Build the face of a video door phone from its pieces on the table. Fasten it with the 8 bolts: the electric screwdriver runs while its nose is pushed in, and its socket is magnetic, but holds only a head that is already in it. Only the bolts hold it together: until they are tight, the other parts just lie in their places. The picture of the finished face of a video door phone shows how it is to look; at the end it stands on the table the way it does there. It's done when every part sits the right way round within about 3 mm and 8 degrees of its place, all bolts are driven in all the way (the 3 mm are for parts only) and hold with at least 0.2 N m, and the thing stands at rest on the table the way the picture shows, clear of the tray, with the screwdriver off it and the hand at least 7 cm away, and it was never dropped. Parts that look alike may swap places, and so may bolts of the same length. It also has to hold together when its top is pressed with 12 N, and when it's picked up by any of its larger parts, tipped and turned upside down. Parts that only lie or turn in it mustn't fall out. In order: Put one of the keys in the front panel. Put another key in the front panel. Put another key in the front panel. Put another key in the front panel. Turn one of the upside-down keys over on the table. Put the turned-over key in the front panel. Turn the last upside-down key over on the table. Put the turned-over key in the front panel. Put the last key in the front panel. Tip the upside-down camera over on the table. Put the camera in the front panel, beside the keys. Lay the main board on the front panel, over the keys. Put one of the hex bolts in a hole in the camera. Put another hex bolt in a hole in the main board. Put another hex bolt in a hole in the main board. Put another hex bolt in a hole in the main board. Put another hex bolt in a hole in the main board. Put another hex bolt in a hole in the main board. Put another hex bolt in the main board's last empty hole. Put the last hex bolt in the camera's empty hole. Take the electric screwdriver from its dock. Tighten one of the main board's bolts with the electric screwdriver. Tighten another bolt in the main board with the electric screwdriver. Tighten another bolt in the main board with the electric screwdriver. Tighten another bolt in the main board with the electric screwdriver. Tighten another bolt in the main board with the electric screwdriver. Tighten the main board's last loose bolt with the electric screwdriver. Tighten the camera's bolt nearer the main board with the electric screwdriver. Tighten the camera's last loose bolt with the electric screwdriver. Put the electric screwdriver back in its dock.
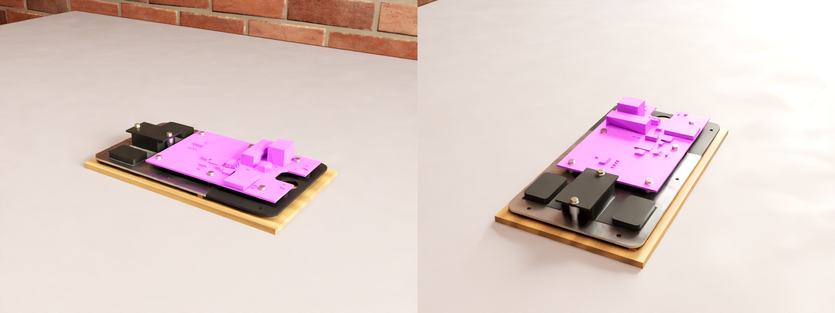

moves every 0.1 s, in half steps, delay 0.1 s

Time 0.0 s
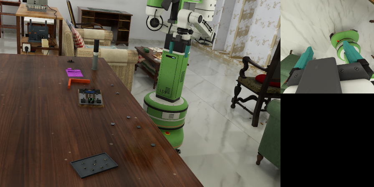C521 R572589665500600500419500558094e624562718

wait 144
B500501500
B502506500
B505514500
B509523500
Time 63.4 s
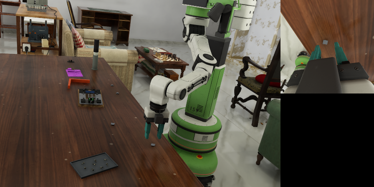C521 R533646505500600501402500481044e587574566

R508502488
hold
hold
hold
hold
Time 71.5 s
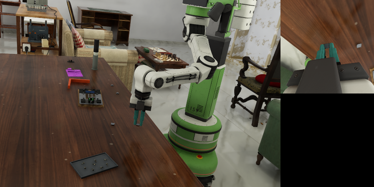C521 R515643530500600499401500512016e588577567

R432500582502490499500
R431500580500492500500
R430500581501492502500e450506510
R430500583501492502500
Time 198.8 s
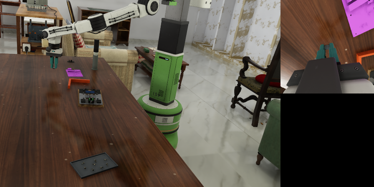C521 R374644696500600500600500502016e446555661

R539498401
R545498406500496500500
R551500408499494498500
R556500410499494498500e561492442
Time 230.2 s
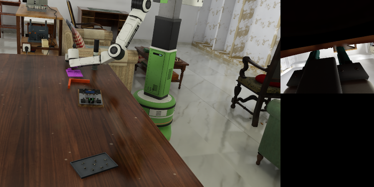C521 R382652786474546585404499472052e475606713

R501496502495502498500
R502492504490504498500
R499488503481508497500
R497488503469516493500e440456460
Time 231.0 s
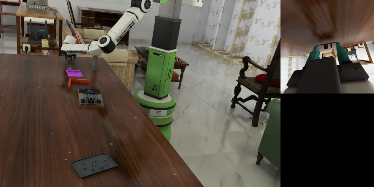C521 R382650787492576565401498490052e458594704

R497496508443526498500
R499496509442526502500e407420547
R499496509441526505500
R501498508442526507500
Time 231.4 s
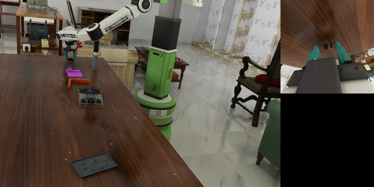C521 R382649789501596528400499509052e437577710

R501498508444526510500
R503500507445526514500
R503500507444526517500e466456596
R504502509445526518500
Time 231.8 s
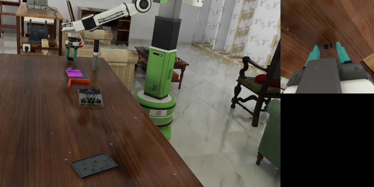C521 R382649790495599487404499529052e425565727

R506504508446526520500
R507506506449526523500
R507506506453524524500
R506508504461520521500e511500578
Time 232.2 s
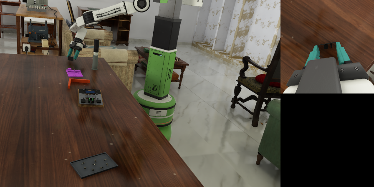C521 R383650791475585454412499547052e422560748

R506510504470516517500
R503508503481510512500
R503508501492504506500
R500506500496502502500
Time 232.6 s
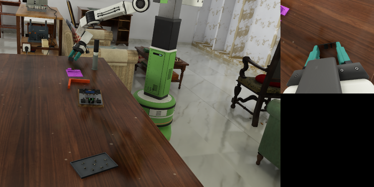C521 R383652792461571442417500556052e424561761

R500504500
R500504500
hold
hold
hold
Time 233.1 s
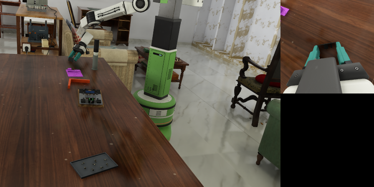C521 R383653792460570441417500556052e425562762

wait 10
R502502499502500499515
hold
hold
hold
R500500500
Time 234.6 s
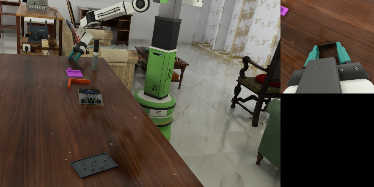C521 R383653792460570442417500556059e425562762

hold
R500498500
R500496500
R500492500
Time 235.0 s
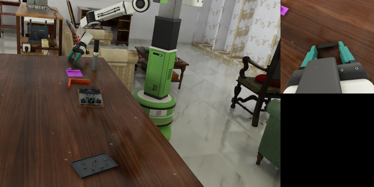C521 R383653792460571442417500556067e425562762

R500486500505500496500
R500482500511500491500
R500480500522500485500
R500482500530500479521
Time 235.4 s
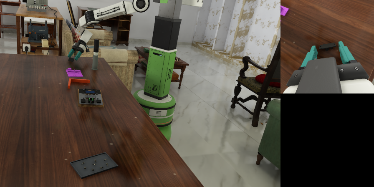C521 R383650792463576446417500556067e423560758

R499482498541500472500e484484409
R500486500547500468500
R500486500550500464500
R500490500552500463500
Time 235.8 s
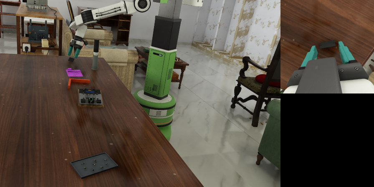C521 R384647792481594472417500556069e420558740

R500490500553500465500e522528417
R500494500551498466500
R501496502546498470500
R500498500539500475500
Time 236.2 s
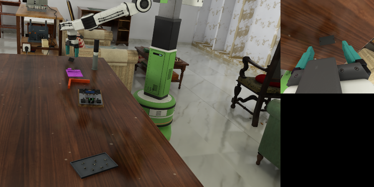C521 R384645792506599509417500556088e425563723

R500498500527500482500
R500498500517500489500
R501500502508500494500
hold
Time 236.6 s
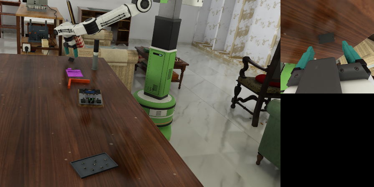C521 R384644793517595527417499556088e429570719

R500500500
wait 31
R500500500502500499480
R502502499505500496500
R501506497508500494500
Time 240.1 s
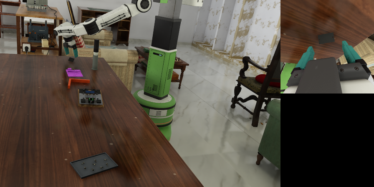C521 R384644793518595527417499556088e429570719

R498508496513500490500
R497510497519498488500
R497512497523498486500
R498514494521500487500
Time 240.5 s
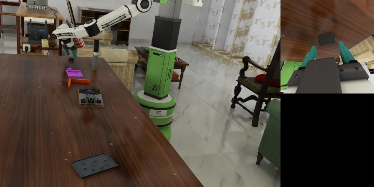C521 R383646792524590536417499555068e431573719

R498514496517500489500
R499516498511500491500
R500516500507500495500
R500514500504498498500
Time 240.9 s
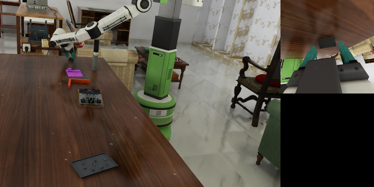C521 R383649791531582547417500555068e433577723

R500512500
R498510501500500500500
R498506501
R500504500
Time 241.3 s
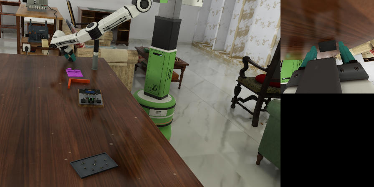C521 R383652791531581549416499555068e433578725

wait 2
R500498500500500500460
R500498500500500500460
R500498500500500500460
hold
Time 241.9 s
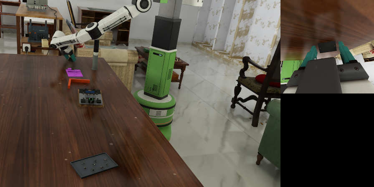C521 R383652791532581549416499555068e433578725

R500500500500500500460
R500500500500500500460
R500500500500500500490
R500500500500500500490
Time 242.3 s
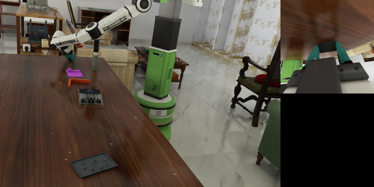C521 R383652791532581549416499555053e433578725

R500500500500500500490
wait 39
R500494500
R502488499
R503478492
R508470482498502501500e500490463
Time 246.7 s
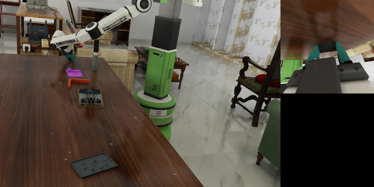C521 R383651791532581549416499555053e433578724

R513464464494504502500
R520462444493506505500
R527466424492510506500
R532474409490512506500
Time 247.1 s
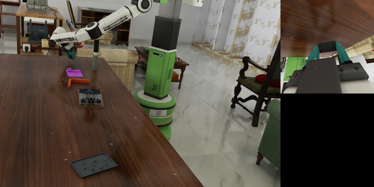C521 R386644784531584546418499557053e435576713

R535484401490512506500e533486417
R537490396488514507500
R536496394489514509500
R536498394489514509500
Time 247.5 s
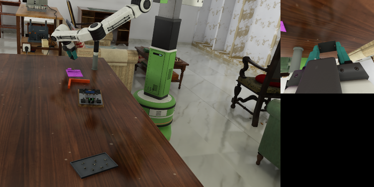C521 R393640763529589536423499564053e442574696

R536498394489512509500e551482429
R537498396489512509500
R539498395489514509500
R539498395489514509500e558480437
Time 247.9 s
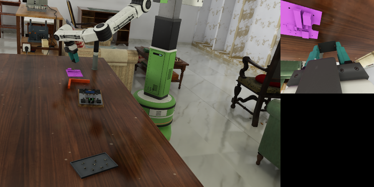C521 R401640741525593526429499571053e454571680

R536498394489512511500
R536500394489512511500
R536498394491512510500e566472449
R535498397491512510500
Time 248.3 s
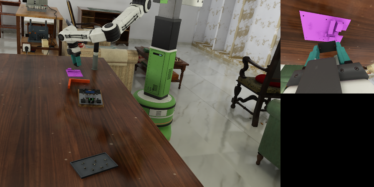C521 R409640718519597517436499577053e468567668

R535500397490512513500
R536500399490512513500
R536498399492512512500e572472466
R536498399492512512500
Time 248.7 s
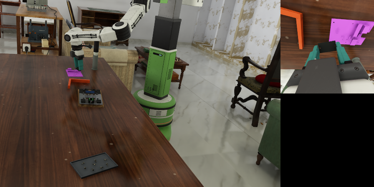C521 R417640696512599509444499583053e483562659

R537498396492512512500
R538498398492512512500
R536500399492512512500e572478485
R536500399492512512500
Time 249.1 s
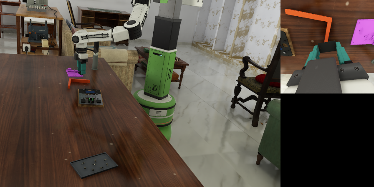C521 R425640674503600503451499587053e500557654

R535500397493512514500
R538500398493512514500
R537500396493512514500e563488500
R535498397495510513500
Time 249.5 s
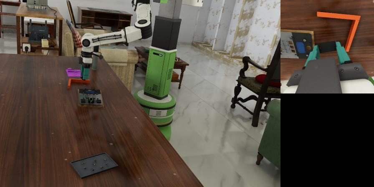C521 R433640652494600497460500592053e515554653

R536500399495510513500
R537502400495512515500
R537502400495512515500e540508512
R537500400495512513500
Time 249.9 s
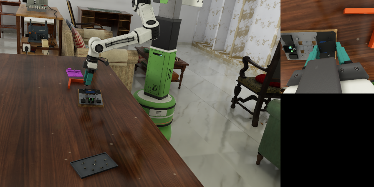C521 R441640630484598495468500595053e525554654

R535502401495512513500
R534508404495512515500
R532508411496510512500
R527510424496508510500
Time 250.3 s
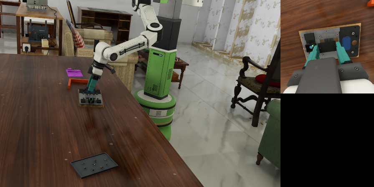C521 R448641609473596494476499597053e529558657

R516508446497506508500
R511506465498504505500
R506502482
hold
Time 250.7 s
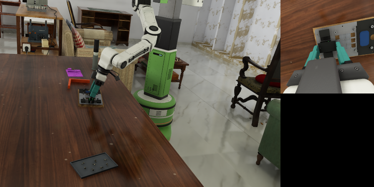C521 R453643597467594494481500598053e527562658

hold
hold
hold
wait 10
R500500500e501494497
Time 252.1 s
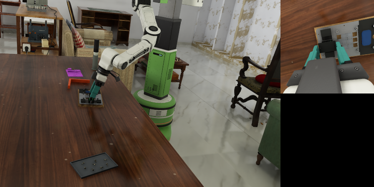C521 R453643596467594494481500598053e526562658

R500504500
R498506501
R499512503
R501516502
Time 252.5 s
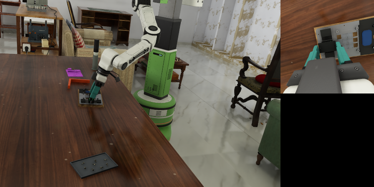C521 R453644596467594494481500598053e526562657

R502516499
R500514500
R500510500
R502508499
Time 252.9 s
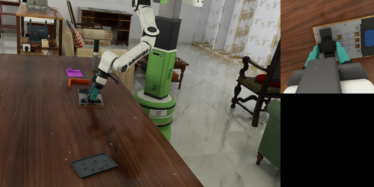C521 R453647596467594494481500598053e525564658

R502506499
R501504502
R501502502
R500502500
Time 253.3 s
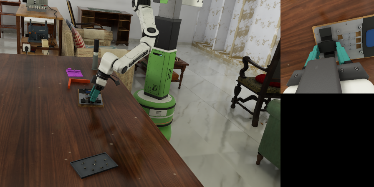C521 R453649596467594493481500598053e524565658

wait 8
R498502501
hold
hold
R498502501
hold
R496502502
hold
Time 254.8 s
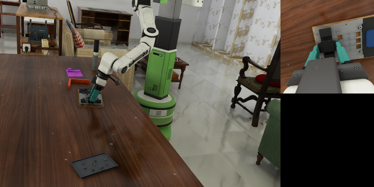C521 R453649596467594494481500598053e524565658

hold
R497502499
R497500499
hold
